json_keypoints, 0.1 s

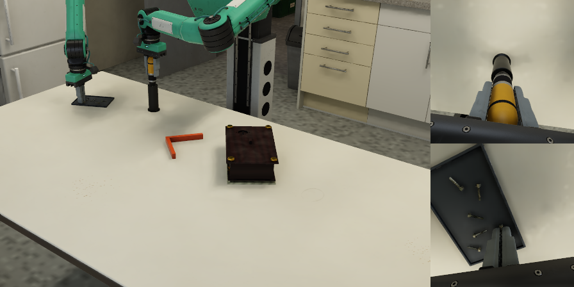R 506 -397 17, 0 0 -100, 97 24 0, 2. L 375 -123 156, 0 -1 -100, 0 -100 1, 30. Base. Camera 1821 1258 860, -71 -53 -45, -60 80 1
{"right": {"points": [506.6, -397.4, 136.7, 495.8, -400.0, 16.7, 516.8, -394.7, 16.7]}, "left": {"points": [374.7, -122.4, 275.8, 374.9, -148.5, 156.1, 374.9, -98.4, 155.6]}, "base": [0.0, 0.0, 0.000]}

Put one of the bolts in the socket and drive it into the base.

{"right": {"points": [508.0, -393.2, 161.2, 496.3, -392.1, 41.3, 515.7, -387.1, 41.2]}, "left": {"points": [376.1, -122.5, 297.9, 376.6, -143.7, 178.1, 376.5, -103.7, 177.7]}, "base": [0.0, -0.1, 0.000]}
